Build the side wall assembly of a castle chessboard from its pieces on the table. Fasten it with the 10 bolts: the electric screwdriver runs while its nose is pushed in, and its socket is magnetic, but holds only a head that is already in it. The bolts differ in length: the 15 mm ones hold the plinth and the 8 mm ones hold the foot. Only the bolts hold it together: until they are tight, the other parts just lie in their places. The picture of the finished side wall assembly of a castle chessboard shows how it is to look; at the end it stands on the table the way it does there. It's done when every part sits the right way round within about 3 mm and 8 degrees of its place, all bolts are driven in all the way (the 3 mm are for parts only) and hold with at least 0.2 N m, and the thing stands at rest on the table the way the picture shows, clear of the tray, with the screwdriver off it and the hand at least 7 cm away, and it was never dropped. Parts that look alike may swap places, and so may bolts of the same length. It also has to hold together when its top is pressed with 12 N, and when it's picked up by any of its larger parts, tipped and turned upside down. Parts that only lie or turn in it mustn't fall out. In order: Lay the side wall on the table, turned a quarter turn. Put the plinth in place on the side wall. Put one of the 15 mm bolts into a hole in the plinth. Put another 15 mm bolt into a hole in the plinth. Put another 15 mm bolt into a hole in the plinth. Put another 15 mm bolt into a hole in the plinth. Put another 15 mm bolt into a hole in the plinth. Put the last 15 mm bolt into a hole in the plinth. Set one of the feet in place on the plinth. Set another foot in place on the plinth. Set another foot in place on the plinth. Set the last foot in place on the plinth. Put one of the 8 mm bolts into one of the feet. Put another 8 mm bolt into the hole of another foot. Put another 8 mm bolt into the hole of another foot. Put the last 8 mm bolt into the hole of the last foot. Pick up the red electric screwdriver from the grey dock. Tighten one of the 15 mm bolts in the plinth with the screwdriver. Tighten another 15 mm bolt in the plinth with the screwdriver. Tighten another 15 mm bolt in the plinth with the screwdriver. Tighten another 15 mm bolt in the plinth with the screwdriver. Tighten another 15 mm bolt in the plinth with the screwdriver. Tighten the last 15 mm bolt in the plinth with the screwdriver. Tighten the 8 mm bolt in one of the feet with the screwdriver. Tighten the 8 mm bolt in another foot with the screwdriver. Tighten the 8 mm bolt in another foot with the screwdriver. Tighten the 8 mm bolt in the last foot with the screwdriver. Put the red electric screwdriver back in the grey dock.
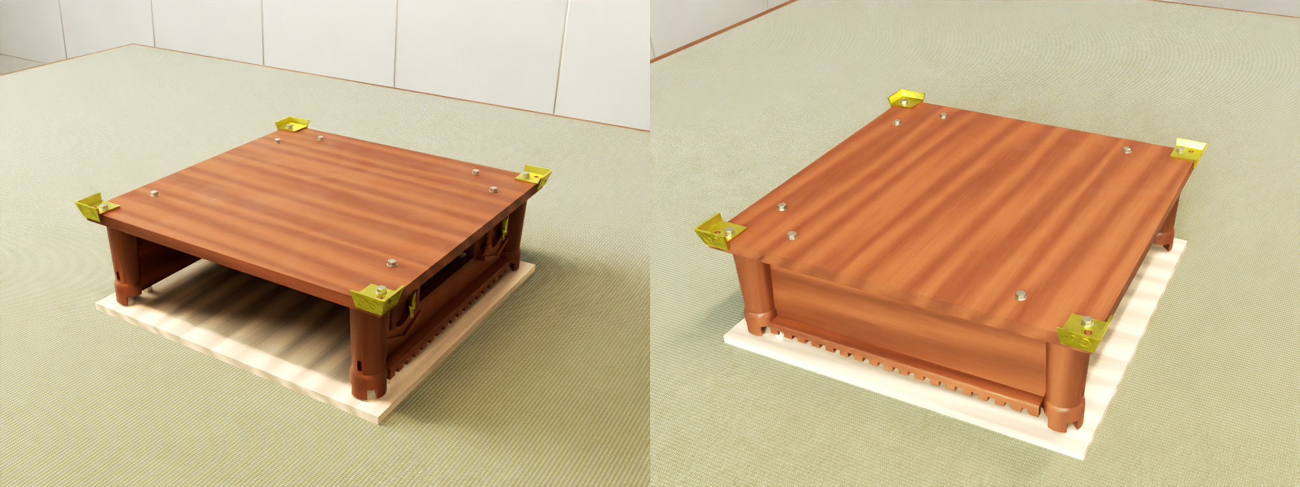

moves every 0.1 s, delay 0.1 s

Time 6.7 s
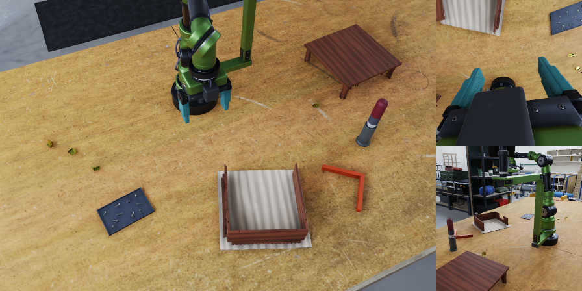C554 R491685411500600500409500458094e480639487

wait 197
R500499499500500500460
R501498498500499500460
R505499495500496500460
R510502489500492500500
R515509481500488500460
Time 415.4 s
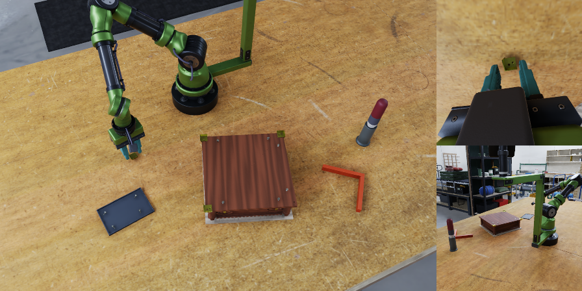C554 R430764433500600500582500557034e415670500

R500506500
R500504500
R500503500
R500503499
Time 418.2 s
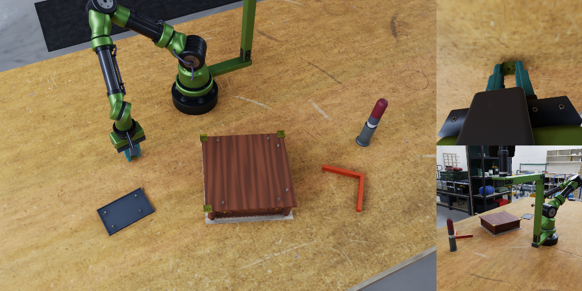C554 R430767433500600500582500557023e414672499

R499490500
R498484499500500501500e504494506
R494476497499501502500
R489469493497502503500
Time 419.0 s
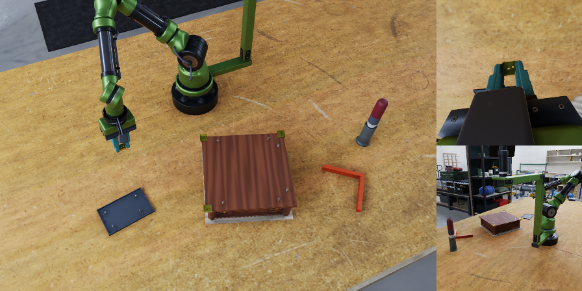C554 R423747429492600494584510553023e421663505

R486451490494502507500
R489450490494502507500e518485507
R492451489494501507500
R495451488495500508500
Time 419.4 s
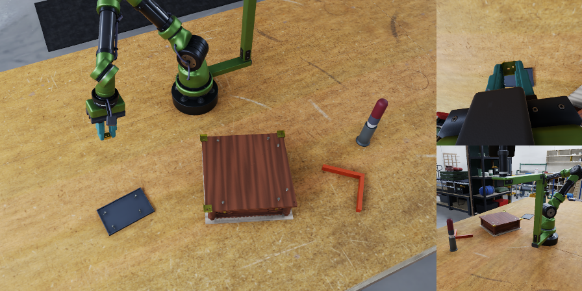C554 R417726424482597485584523549023e429656509

R499449487495499508500e518487500
R502448487494499507500
R506449488494499507500
R511450488495498508500e519489496
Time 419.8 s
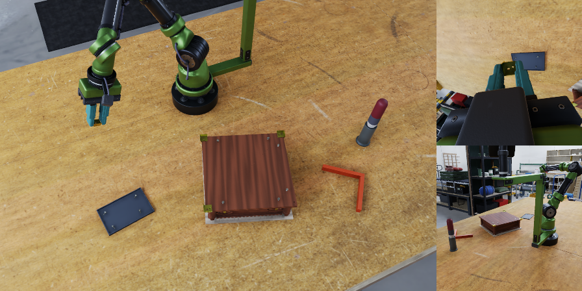C554 R417703419472593477580536547023e437651510

R517452486496496508500
R523455484496496507500
R528458483496495507500e520490489
R531461483497494507500
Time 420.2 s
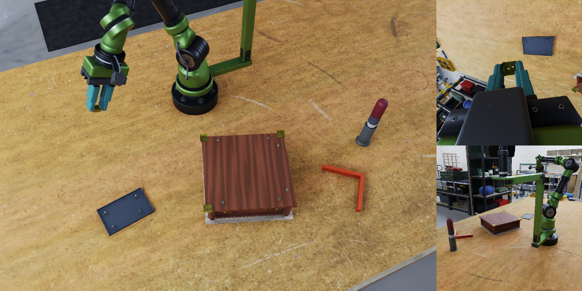C554 R424682413463587469573548548023e446645508

R535465482498494507500
R539468482498493507500
R542473481499492507500e524493484
R543479481500492506500
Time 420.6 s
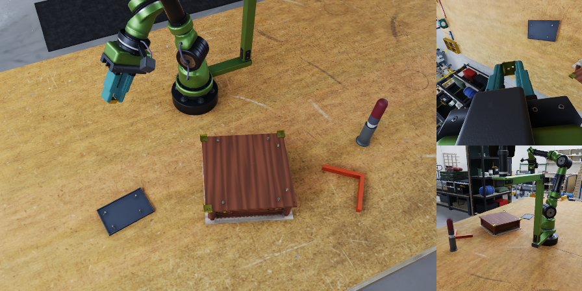C554 R439667406457582462563557552023e456641502

R546484481500492505500e541493485
R548489481501491504500
R548496479502490504500
R548501479503490504500
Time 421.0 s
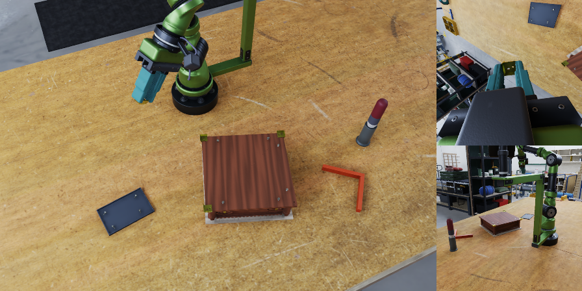C554 R459659398456579457551561560023e473638495

R548507480503491504500
R547512481504491503500
R546516483505490502500
R544519485505490501500
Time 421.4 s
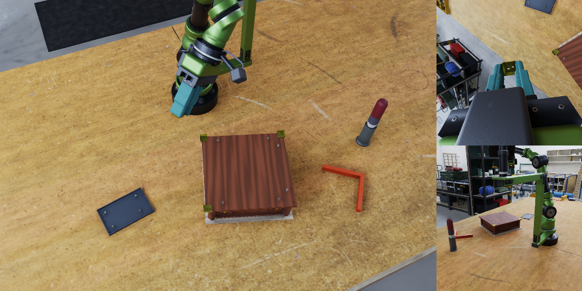C554 R481662389457579455538561570023e494641488

R544522486506490501500
R544525487507490500500
R543528488507491499500
R541530489507491499500
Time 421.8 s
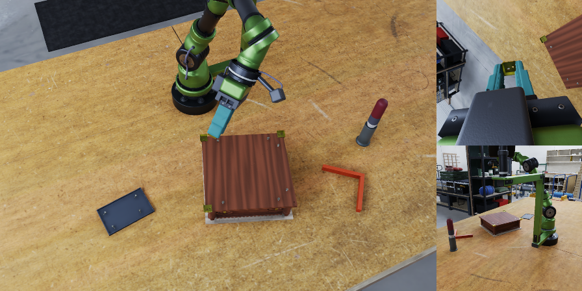C554 R500672383463582457526554580023e505645481

R540533490508491499500
R539536492508491498500
R537539493508491497500
R536539493509492497500
